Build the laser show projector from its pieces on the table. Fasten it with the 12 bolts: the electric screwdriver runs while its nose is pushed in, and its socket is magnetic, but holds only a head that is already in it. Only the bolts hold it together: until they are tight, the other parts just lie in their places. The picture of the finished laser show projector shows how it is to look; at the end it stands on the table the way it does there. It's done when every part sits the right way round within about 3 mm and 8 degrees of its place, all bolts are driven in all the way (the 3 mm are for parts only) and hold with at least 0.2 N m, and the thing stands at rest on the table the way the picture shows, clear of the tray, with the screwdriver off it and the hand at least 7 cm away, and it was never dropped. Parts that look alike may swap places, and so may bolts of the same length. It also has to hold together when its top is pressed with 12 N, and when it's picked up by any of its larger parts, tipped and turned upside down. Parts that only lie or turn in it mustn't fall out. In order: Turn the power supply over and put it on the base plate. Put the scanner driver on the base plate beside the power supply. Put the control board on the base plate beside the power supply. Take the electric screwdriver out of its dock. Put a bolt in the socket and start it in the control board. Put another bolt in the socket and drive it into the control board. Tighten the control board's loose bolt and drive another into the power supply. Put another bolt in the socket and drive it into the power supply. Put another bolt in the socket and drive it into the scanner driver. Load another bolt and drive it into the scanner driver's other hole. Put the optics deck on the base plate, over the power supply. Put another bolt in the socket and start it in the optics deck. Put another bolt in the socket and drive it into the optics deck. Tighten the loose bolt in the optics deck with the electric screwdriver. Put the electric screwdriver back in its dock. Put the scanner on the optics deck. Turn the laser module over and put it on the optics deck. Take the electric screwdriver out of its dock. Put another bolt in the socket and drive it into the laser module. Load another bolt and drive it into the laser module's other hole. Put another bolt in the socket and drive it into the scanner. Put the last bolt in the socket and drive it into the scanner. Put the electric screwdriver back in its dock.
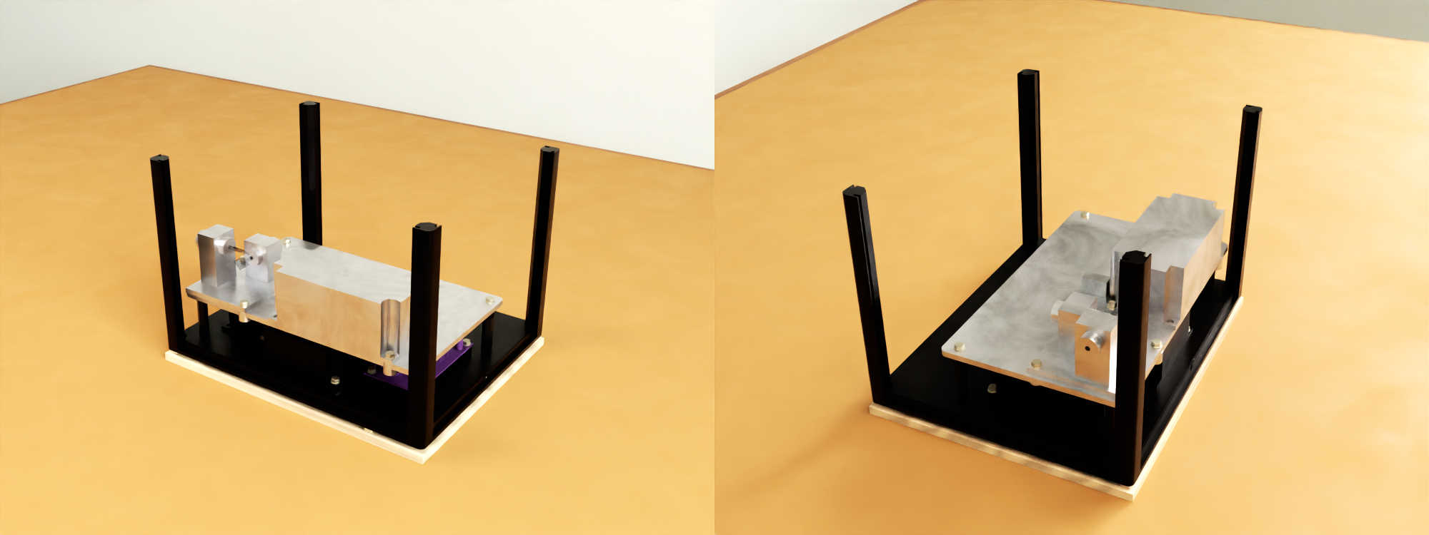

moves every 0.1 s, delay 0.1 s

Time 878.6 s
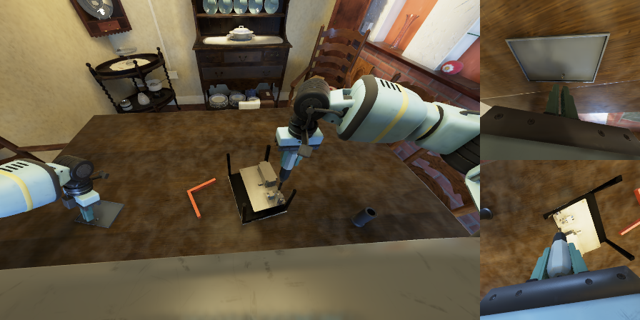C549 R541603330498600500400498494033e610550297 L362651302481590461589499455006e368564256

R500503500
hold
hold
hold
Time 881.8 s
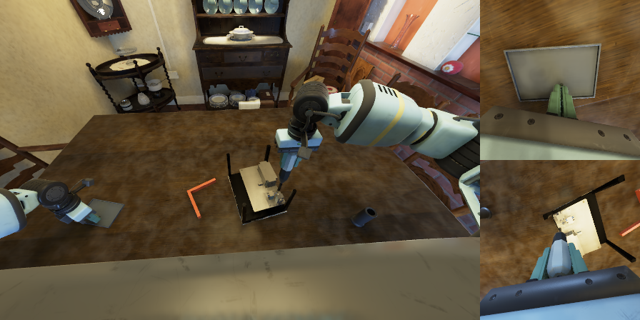C549 R541604330498600500400498493033e610553297 L363660304501600500589499455002e361562239

hold
L500501501
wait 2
L500498501
L500495501
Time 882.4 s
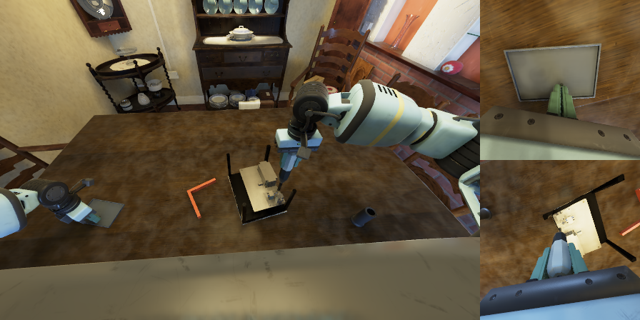C549 R541604330498600500400498494033e610553297 L363660304501600500589499455002e361562240

L500490501
L501486500
L500486500
L500489500
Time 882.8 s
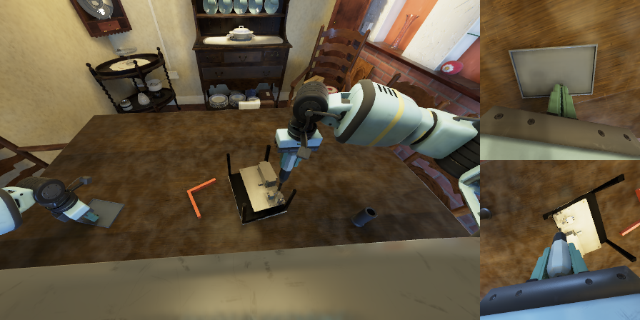C549 R541604330498600500400498494033e610553297 L363656304500600500589500455002e360561238

L499494500
hold
L500500501
hold
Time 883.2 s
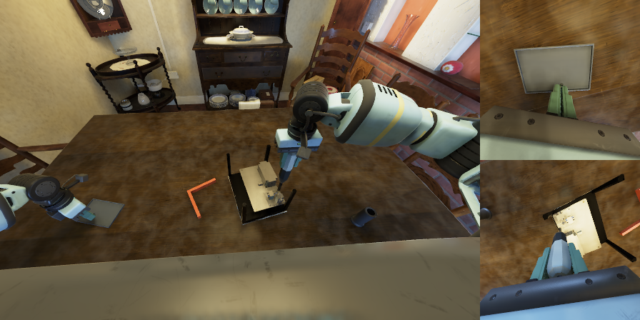C549 R541604330498600500400498494033e610553297 L362653304501600500589499455002e360559237

hold
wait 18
L501500501
R500504501 L505500501500502499500
R500503501 L509499502500504497500
